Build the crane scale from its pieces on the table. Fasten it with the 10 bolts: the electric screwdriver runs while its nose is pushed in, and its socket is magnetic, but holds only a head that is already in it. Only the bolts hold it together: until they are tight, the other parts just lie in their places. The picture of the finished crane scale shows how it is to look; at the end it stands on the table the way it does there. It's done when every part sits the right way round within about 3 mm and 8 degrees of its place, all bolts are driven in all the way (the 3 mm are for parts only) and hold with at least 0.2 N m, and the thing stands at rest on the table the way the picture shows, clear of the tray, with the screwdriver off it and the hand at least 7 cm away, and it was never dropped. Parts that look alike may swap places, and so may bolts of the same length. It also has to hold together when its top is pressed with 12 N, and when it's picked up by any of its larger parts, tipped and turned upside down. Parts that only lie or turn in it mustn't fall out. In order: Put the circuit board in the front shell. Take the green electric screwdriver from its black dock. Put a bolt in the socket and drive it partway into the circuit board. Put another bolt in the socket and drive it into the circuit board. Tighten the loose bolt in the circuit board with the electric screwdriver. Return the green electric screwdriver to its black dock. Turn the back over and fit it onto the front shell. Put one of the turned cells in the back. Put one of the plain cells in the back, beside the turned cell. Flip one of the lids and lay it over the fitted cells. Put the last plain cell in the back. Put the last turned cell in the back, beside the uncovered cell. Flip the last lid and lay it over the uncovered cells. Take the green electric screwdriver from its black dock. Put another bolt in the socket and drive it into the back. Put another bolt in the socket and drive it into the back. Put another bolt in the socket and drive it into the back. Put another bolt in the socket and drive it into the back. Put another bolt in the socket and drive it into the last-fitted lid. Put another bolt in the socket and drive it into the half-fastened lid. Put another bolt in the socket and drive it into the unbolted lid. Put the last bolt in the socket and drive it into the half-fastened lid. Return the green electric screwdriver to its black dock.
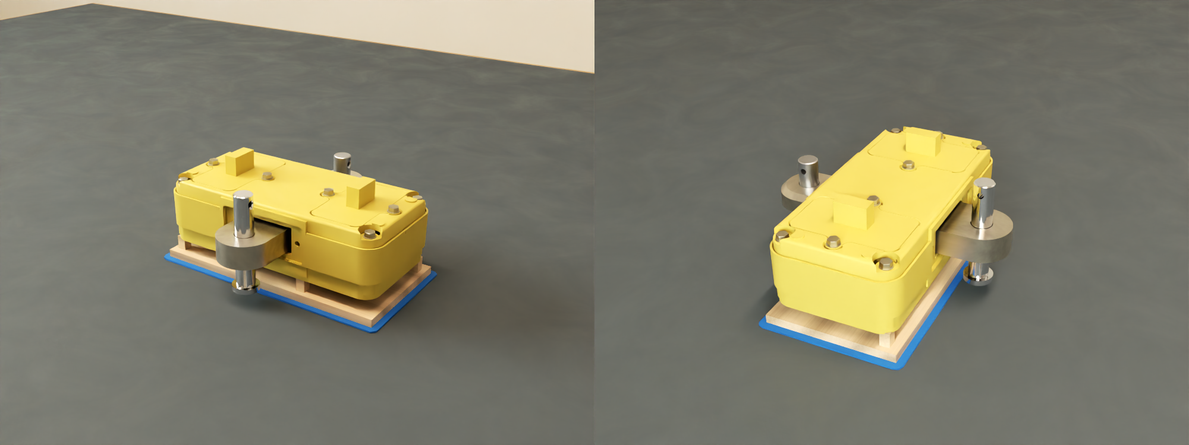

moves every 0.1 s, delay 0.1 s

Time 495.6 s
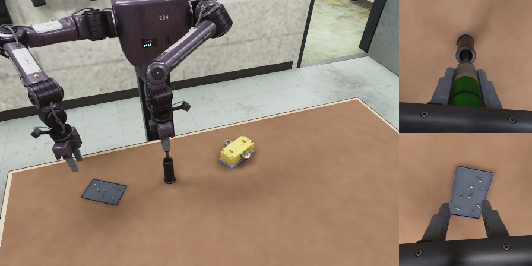C540 R389706447511599498491503600038e340614506 L466696463500600500531500405029e511602518

R506507500497462503500 L514472508
R506506500497462503491 L528484515
R507507501498462503500 L540494520e538490511
R508506501498462503494e511501489 L545499524
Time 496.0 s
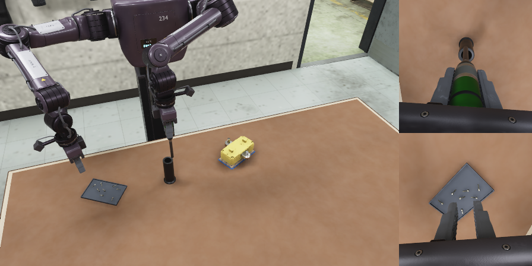C540 R391709446508600499438505578018e344612502 L471684466500600500531500405029e518595521

R507507501498462502500 L547502524
R505508501498462502497 L548504524
R505507500499462502500 L548504524
R506506500500462502500e512504490 L548503524e536499526
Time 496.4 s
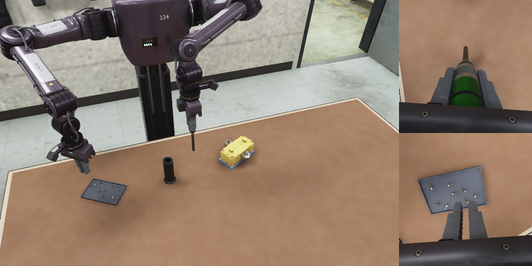C540 R394713446504600500405504531008e348613498 L492685475500600500531500405029e538592530

R506506500500462502500 L549503524
R506507501500462502500 L548503525
R506507500501462502500e514503490 L548503525e529501530
R506507499501462502500 L547502524
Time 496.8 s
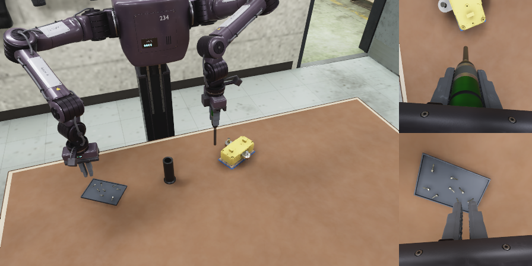C540 R397716445500600502404501474008e352613494 L513687486500600500531500405029e554593543

R506507499501462501500 L545502523
R506507499501462501500 L542501521
R506507500501463502500e513506492 L532500516e512502520
R506508500501465502500 L519500511
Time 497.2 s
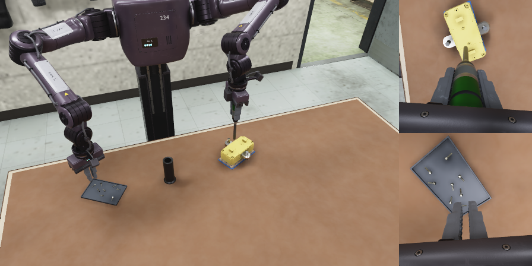C540 R399720444497600503434500425008e358614491 L533688495500600500531500405029e566595557

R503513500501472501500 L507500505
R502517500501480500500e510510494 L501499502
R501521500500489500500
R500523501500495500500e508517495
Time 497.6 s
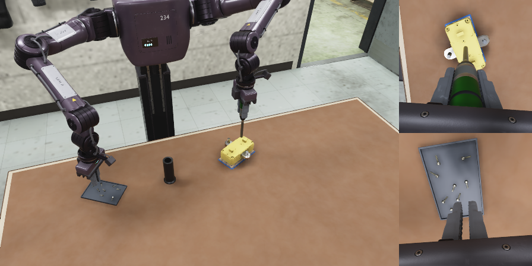C540 R402726444494600503472501404008e362617488 L538689498500600501531501405029e567595561

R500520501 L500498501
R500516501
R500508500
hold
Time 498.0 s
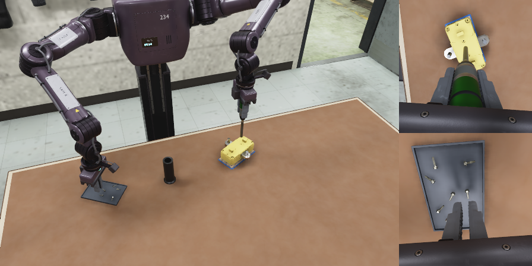C540 R402735444493600503476501403008e364623487 L538689498500600501531501405029e568594561

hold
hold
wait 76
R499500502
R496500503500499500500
